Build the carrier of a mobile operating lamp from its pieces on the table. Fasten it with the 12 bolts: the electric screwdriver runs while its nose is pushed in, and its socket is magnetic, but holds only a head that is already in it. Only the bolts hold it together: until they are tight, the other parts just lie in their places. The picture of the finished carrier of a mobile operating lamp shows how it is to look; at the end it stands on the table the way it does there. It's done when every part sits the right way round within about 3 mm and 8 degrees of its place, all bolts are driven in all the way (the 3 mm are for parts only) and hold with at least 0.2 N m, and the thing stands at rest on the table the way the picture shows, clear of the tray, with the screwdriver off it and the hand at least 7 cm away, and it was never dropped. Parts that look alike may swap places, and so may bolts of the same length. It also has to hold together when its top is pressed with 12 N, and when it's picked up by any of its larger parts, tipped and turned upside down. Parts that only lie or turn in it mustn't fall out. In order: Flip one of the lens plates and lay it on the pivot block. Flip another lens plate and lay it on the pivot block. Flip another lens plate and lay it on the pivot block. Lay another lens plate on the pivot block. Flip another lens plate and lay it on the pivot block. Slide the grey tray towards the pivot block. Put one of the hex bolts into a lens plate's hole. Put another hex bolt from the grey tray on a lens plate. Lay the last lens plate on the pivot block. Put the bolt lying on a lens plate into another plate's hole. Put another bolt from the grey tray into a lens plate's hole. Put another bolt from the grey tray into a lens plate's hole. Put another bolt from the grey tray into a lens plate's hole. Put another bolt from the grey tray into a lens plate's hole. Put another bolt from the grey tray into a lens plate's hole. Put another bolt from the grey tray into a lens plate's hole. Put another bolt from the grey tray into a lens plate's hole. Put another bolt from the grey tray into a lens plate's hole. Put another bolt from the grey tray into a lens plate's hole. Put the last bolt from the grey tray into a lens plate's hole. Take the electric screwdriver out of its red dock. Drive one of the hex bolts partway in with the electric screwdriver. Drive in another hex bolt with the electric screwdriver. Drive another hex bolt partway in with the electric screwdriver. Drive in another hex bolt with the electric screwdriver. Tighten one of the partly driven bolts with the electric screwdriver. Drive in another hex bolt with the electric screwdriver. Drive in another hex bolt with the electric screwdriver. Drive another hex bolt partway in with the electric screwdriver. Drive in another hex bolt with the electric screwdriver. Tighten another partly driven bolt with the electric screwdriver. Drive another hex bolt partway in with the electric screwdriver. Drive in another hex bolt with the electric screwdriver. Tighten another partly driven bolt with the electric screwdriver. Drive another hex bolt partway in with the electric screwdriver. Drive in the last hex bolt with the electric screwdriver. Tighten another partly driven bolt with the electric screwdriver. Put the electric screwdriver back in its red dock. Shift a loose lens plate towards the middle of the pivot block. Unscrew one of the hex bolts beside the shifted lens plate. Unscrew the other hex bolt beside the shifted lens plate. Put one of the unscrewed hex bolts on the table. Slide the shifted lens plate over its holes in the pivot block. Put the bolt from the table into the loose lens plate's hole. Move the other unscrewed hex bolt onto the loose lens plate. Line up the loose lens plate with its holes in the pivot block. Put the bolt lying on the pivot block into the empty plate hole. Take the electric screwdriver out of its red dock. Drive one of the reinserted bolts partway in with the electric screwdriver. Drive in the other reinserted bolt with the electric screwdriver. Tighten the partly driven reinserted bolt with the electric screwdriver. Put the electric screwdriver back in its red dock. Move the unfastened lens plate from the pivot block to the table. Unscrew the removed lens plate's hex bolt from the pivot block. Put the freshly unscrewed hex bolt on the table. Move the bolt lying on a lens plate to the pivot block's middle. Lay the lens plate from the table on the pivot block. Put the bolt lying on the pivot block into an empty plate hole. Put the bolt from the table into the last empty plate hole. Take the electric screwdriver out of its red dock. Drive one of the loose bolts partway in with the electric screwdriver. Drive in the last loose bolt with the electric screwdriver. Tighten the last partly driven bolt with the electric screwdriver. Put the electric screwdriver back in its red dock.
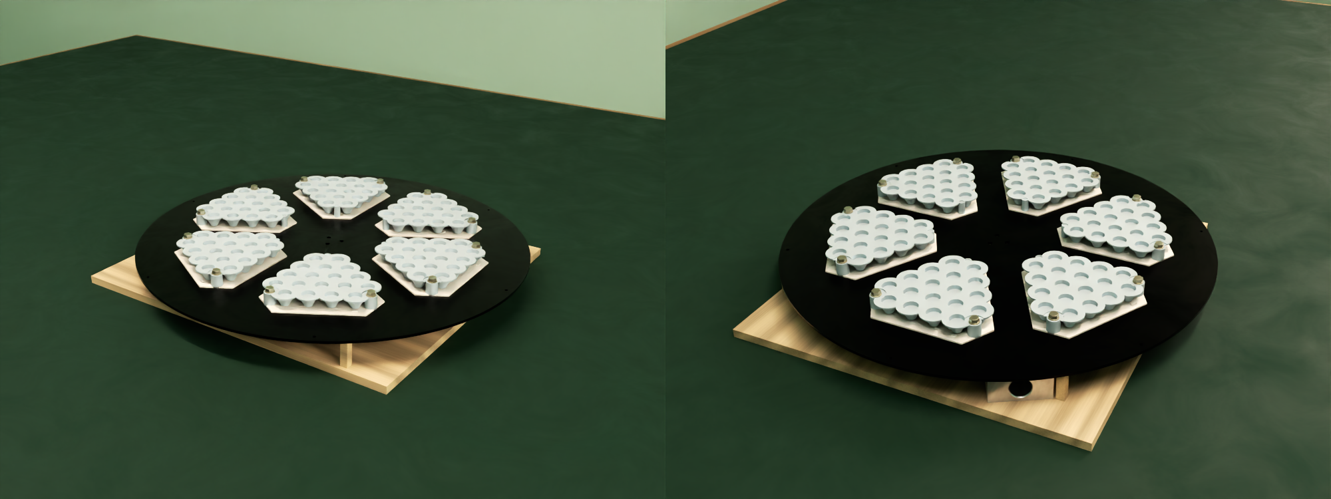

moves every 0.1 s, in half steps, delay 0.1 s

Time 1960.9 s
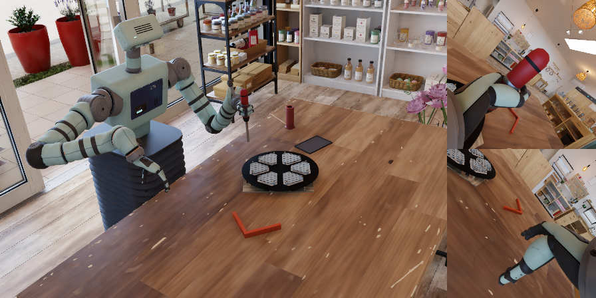C529 R426716581502600499589497454081t513489603i518587605m503589605e332684582 L505683640453500412412494547000t530446586i517470559m505470558e475735729

B525477500
Lt499498499 B516486500
hold
hold
